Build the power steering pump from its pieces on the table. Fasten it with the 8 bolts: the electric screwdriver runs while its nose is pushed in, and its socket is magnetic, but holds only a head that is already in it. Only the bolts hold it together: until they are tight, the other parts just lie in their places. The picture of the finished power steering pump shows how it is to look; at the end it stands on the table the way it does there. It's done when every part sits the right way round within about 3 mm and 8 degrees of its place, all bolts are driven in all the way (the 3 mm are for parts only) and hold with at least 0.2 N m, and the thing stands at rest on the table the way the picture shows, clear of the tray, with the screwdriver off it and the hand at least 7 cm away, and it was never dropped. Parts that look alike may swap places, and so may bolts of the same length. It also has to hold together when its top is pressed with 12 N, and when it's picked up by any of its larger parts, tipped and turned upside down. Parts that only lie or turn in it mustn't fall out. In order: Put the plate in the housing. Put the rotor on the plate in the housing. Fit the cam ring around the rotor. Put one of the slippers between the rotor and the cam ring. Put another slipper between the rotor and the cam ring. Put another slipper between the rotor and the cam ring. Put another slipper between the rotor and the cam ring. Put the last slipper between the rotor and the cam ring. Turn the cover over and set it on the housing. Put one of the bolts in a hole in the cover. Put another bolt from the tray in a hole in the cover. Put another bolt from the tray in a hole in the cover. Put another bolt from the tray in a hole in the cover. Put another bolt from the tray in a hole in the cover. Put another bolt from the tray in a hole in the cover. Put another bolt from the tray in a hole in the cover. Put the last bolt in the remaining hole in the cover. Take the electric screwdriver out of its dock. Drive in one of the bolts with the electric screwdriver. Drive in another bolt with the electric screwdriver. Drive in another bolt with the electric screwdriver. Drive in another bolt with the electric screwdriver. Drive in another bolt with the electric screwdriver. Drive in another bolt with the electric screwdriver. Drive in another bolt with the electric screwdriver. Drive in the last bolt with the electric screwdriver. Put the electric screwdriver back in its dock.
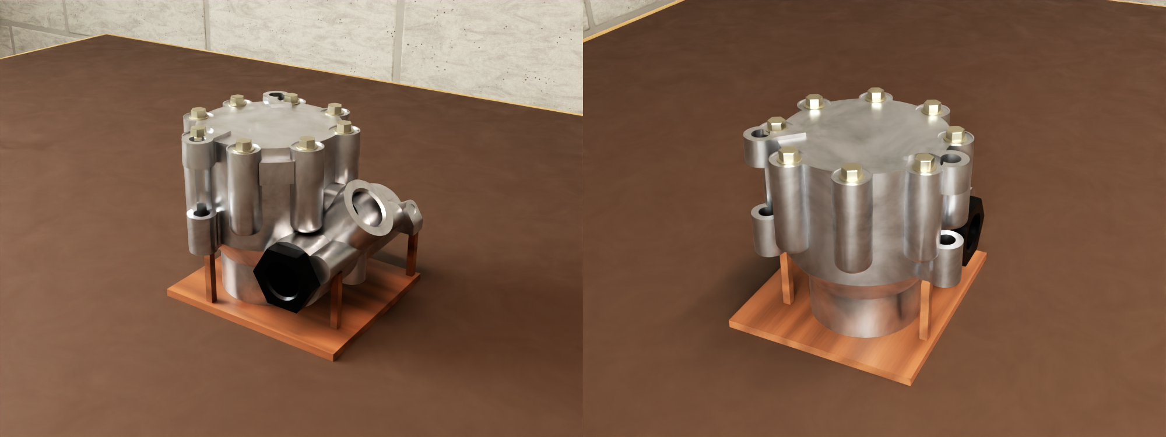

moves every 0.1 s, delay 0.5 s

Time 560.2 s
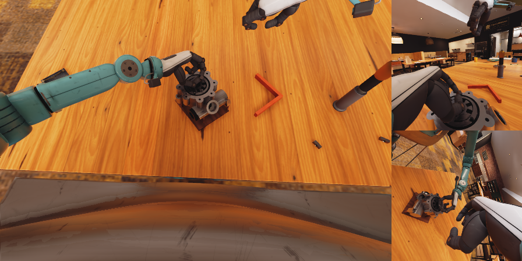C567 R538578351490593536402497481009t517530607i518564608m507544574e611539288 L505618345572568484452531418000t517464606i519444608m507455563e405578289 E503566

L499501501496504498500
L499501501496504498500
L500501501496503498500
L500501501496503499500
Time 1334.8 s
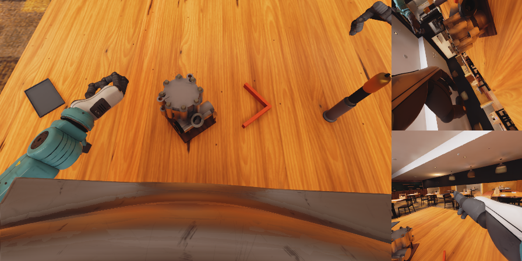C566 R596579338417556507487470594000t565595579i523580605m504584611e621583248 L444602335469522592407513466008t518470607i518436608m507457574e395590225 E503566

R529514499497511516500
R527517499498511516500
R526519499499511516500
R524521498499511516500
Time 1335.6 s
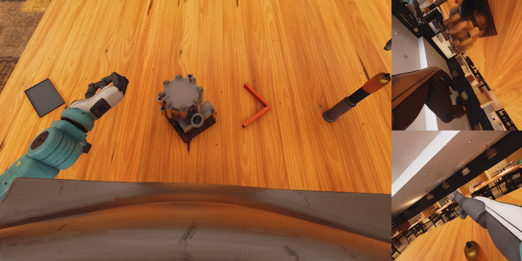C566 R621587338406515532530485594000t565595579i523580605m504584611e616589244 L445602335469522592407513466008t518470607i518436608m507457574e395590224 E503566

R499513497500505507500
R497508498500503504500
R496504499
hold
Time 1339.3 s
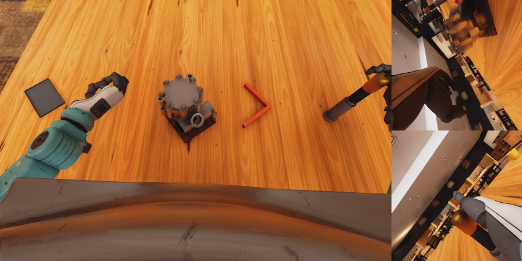C566 R618601334415487552552497585000t565595579i523580605m504584611e599602235 L445602335469522592407513466008t518470607i518436608m507457574e395590224 E503566

Ri500498499m500498499
Ri500487493m500486492
Rm500486492
Ri500488492m500486492
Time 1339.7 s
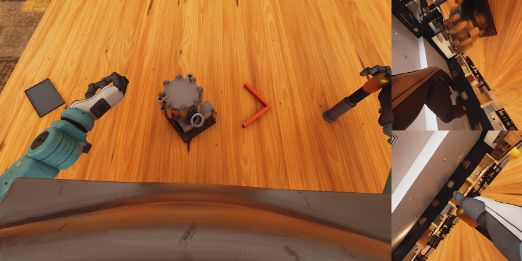C566 R614601333415487552552497585000t565595579i523580605m504584611e596603233 L445602335469522592407513466008t518470607i518436608m507457574e395590224 E503566

Ri500503502m500488490
Rm500490490
Rm501491489
Ri500497498m501499499
R501500500t499501500i500496498m500498498
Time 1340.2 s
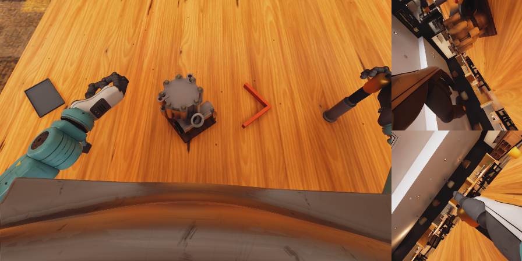C566 R614601333415487551552497585000t565595579i523570599m504573605e596603232 L445602335469522592407513466008t518470607i518436608m507457574e395590224 E503566

R501500500t497502500i500495497m499498497
R500500501t495502500i500495496
R500501502t495502499i499494496m500496495
R501501502t495502499i499494495m500497495
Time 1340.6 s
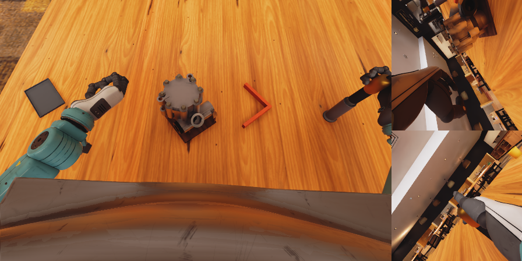C566 R614601333415487551552497585000t565595579i523572601m505561595e596603233 L444602335469522592407513466008t518470607i518436608m507457574e395590224 E503566

R500501502t498501500i500495495m500497495
R500501503t502499501m500497496
R500501503t506498501i500497497m501497496
R500501502t504498501i500497497
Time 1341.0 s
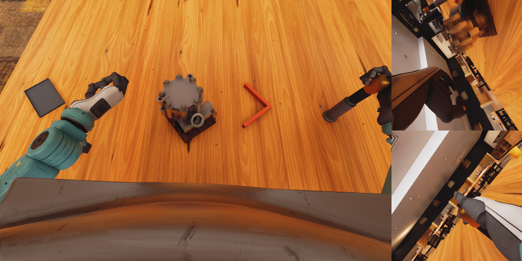C566 R613601333415487551552497585000t562597579i523567597m505560593e596603233 L444602335469522592407513466008t518470607i518436608m507457574e395590224 E503566

R500501501i500497497m500497496
R500501501i500497497
R500498501i500497497
R500494500m500497496
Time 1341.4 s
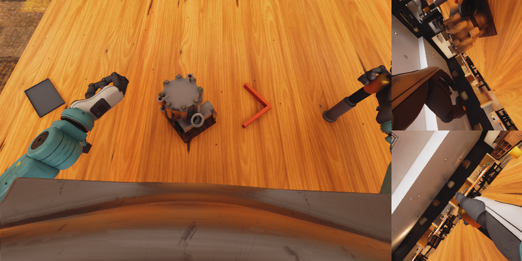C566 R613601335415487551552497585000t560598579i522561592m504557590e596603234 L445602335469522592407513466008t518470607i518436608m507457574e395590224 E503566

R501486500i500497496
R501478500m500498496
R500473500i500497496m500498496e509494492
R500471500m500498496
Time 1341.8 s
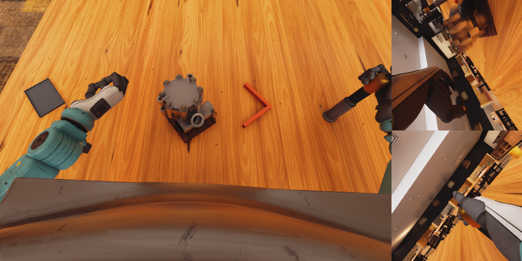C566 R613601335415487552552497585000t566595580i522559591m505555589e596603235 L445602335469522592407513466008t518470607i518436608m507457574e395590224 E503566

R500470500i499497496m500498496
R500471500m500498496
R500471500m500498496
R500472499i501497496
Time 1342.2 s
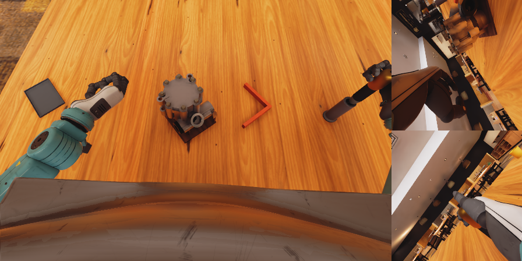C566 R613596336415486551552497585000t565595579i523557591m505553588e597603233 L444602335469522592407513466008t518470607i518436608m507457574e395590224 E503566

R500477499m500498496
R500485499
R500492500i501497496m500498496
Rm500498495
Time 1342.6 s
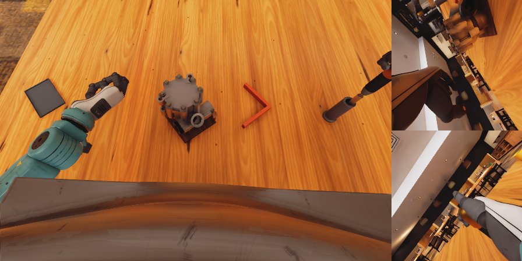C566 R613584336415486551552497585000t566595579i521556590m505552587e601601231 L445602335469522592407513466008t518470607i518436608m507457574e395590224 E503566

hold
R500499500i500497496m500498495
hold
Rm500498495
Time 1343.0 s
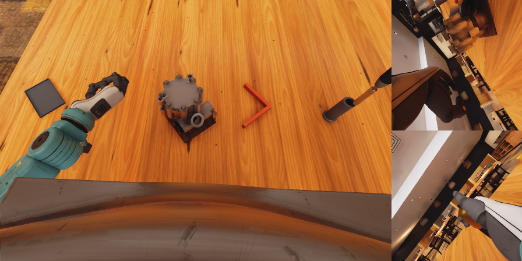C566 R613575336415486551552497585000t566595579i521554590m505550586e605599230 L445602335469522592407513466008t518470607i518436608m507457574e395590224 E503566

Ri500497495
Rm500498495
hold
hold
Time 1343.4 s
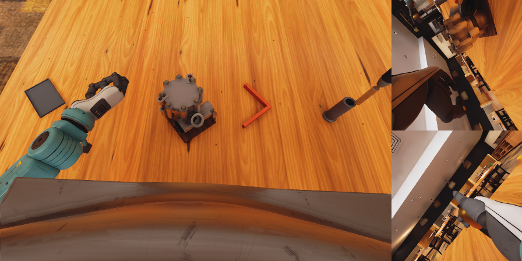C566 R613574336415486551552497585000t566595579i522553590m505549586e605598229 L444602335469522592407513466008t518470607i518436608m507457574e395590224 E503566

Ri500498495m500499494
hold
Rm500499494
Ri500498495m500499494
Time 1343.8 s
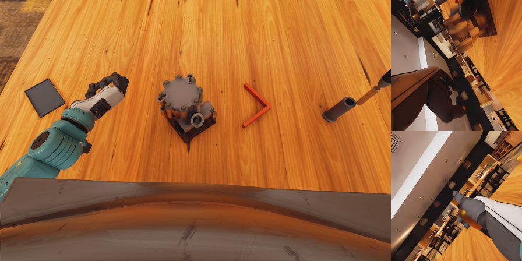C566 R613574336415486551552497585000t566595579i522551589m505547585e605598230 L444602335469522592407513466008t518470607i518436608m507457574e395590224 E503566

hold
Rm500499494
Ri500498495
Rm500499494
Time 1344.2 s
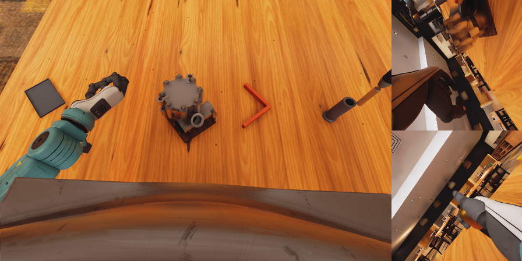C566 R613574336415486551552497585000t566595579i522551589m505546584e605598230 L444602335469522592407513466008t518470607i518436608m507457574e395590224 E503566

hold
Rm500499494
Ri500498494
Rm500499494
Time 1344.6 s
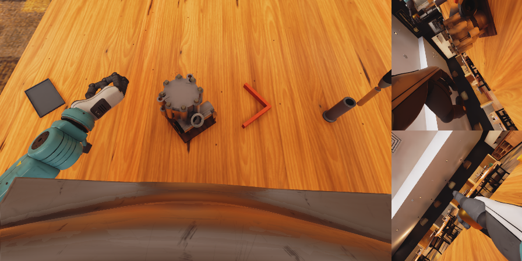C566 R613574336415486551552497585000t566595579i522550589m505545584e605598230 L444602335469522592407513466008t518470607i518436608m507457574e395590224 E503566

hold
Rm500499494
Ri500498494
hold
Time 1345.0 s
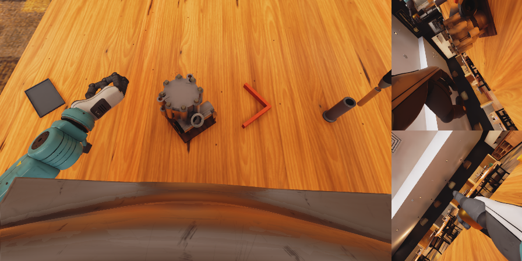C566 R613574336415486551552497585000t566595579i522550589m505545584e605598230 L444602335469522592407513466008t518470607i518436608m507457574e395590224 E503566

hold
Ri500498494m500499494
hold
hold
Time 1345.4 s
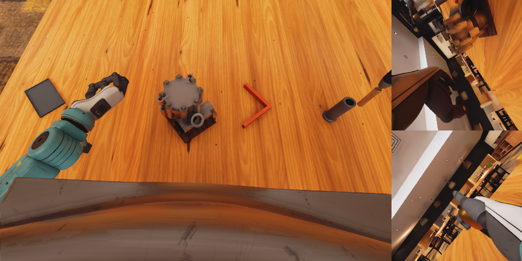C566 R613574336415486551552497585000t566595579i522549588m505544583e605598230 L444602335469522592407513466008t518470607i518436608m507457574e395590224 E503566

Ri500498494
Rm500499494
hold
hold
